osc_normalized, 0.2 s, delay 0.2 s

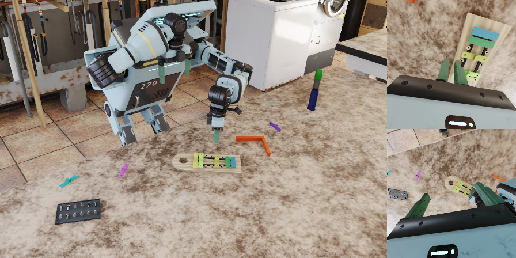R 417 -114 346, 0 -1 -100, 0 100 -1, 110. L 554 2 82, -1 0 -100, 75 -66 -1, 14. Base. Camera 1480 -882 915, -66 54 -53, 62 78 3

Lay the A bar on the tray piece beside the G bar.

[0.000, 0.000, 0.000, 0.000, 0.000, 0.000, -1.00, 0.000, 0.000, 0.000, 0.000, 0.000, 0.000, 0.75, 0.000, 0.012, 0.001]
